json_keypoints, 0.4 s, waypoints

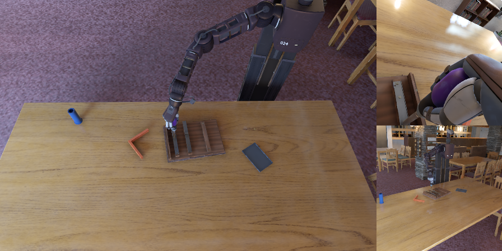R 567 -495 180, 3 11 -99, 92 -39 -1, 22, tips 13 21 104, 19 55 105, 5 57 104, -8 36 47, -18 35 43. Base. Camera 1162 -314 1180, -52 -9 -85, -21 98 2
{"arm": {"points": [563.1, -508.3, 299.5, 547.8, -486.6, 180.6, 586.5, -503.1, 180.0], "thumb": [12.8, 21.4, 104.2], "index": [19.2, 54.7, 104.7], "middle": [5.4, 57.5, 104.5], "ring": [-8.1, 35.6, 47.2], "little": [-18.0, 35.1, 42.7]}, "base": [0.0, 0.0, 0.000]}

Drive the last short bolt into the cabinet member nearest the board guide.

{"arm": {"points": [563.8, -507.4, 299.7, 554.9, -490.9, 180.4, 579.9, -501.5, 180.1], "thumb": [12.8, 38.3, 99.3], "index": [18.5, 49.6, 103.3], "middle": [5.0, 50.7, 102.5], "ring": [-8.2, 35.0, 47.7], "little": [-17.5, 34.3, 43.2]}, "base": [0.0, -0.1, 0.000]}
